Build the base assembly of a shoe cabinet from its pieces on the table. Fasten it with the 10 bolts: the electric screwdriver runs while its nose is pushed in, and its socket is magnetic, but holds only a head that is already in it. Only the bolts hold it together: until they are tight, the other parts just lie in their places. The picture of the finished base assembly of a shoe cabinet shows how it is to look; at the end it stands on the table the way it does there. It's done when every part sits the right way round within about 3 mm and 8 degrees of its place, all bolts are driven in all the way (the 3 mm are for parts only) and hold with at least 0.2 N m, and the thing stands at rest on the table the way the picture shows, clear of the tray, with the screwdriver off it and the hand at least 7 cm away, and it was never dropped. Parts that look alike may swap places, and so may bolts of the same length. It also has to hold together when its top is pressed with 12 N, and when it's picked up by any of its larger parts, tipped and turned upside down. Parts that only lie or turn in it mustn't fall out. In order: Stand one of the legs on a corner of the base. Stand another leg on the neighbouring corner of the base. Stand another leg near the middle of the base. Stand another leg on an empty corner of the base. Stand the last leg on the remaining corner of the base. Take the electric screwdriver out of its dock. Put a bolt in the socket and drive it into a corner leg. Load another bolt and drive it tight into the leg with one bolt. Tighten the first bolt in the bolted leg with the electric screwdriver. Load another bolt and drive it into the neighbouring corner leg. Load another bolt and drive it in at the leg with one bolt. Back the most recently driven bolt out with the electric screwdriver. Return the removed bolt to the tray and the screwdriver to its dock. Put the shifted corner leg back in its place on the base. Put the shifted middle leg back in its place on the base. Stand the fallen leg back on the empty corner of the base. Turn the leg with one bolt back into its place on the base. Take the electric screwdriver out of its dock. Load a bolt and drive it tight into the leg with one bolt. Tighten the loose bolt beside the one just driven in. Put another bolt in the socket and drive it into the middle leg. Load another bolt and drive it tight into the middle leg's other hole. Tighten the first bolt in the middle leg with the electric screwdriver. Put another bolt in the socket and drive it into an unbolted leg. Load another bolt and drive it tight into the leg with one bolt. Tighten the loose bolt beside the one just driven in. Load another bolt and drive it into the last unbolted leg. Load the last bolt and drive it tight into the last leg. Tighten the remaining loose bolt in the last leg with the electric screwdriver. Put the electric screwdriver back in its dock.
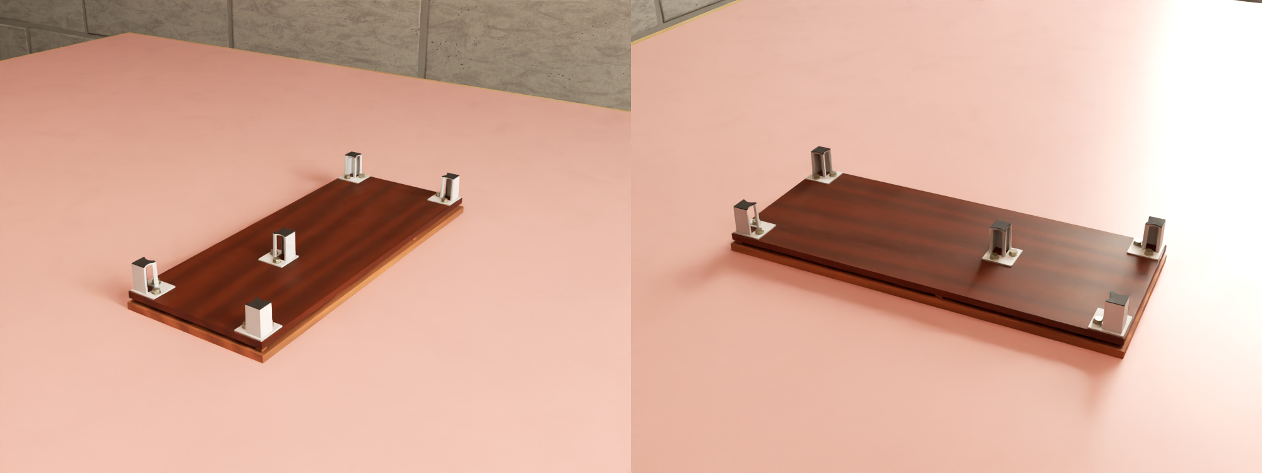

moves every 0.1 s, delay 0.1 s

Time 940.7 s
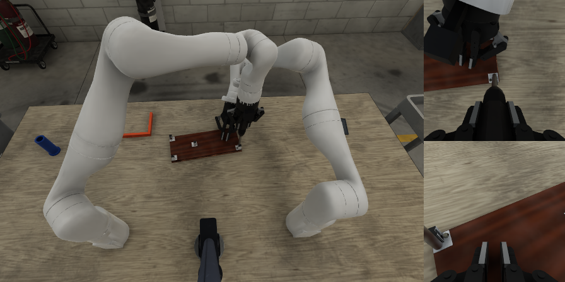C557 R513690381477562425404500529013e568593390 L528656373501600500600499506028e462552338

hold
hold
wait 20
L500501500
L499503499
L498505499
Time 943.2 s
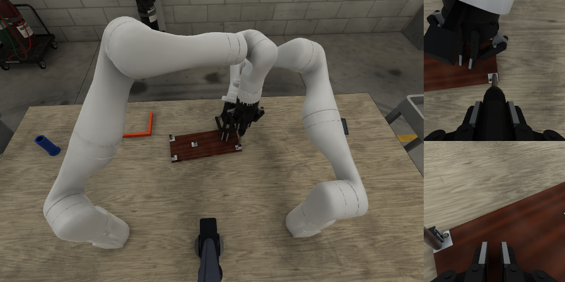C557 R513690381477562425404500529013e568593390 L528656373501600500600499506028e462552338

L498507499
L499508500
hold
hold
L499505499
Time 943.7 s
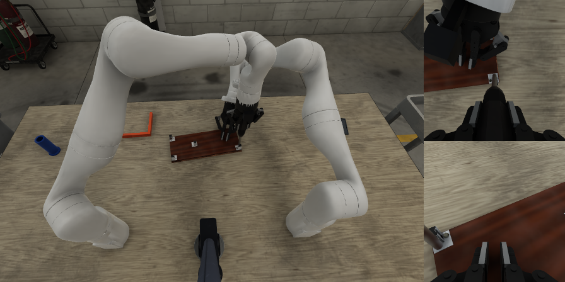C557 R513690381477562425404500529013e568593390 L528657373502600500600498506028e462552338

hold
hold
L500505499
hold
L500506499
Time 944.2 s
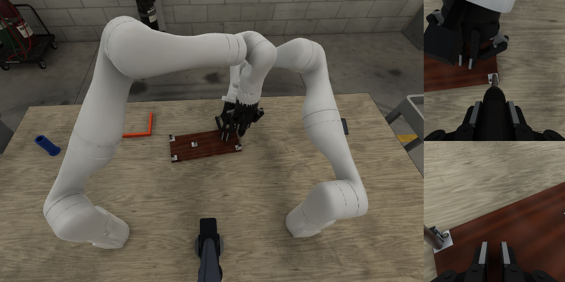C557 R513690381477562425404500529013e568593390 L528657373501600500600499506028e462552338

hold
L500506500
L499506500
hold
hold
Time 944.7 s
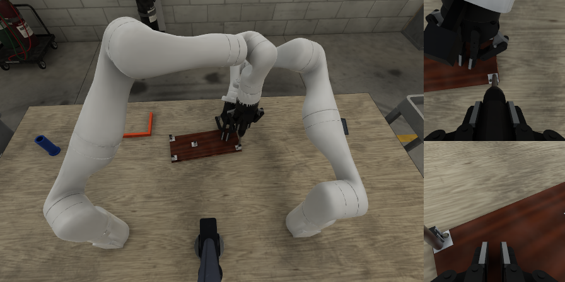C557 R513690381477562425404500529013e568593390 L528657373501600500600499506028e462552338

L500504499
L500501500
L501499500
hold
L500500500
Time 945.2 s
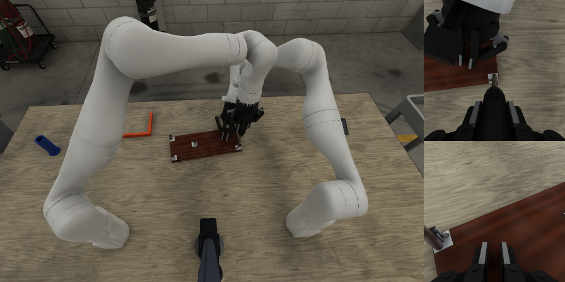C557 R513690381477562425404500529013e568593390 L528656373501600500600499506028e462552338

hold
hold
hold
hold
hold
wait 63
